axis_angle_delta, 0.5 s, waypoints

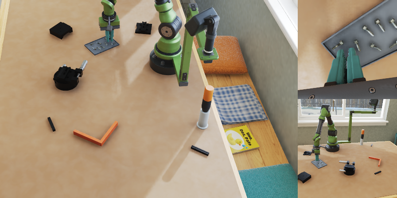R 263 -186 29, 0 -5 -100, 99 13 -1, 8. Camera 364 1585 1354, -13 -70 -70, -99 14 4

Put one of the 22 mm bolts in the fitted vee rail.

position: 6.1 4.4 6.7; rotation: 0.96 0.13 -0.23 13.3; gripper: 0.0
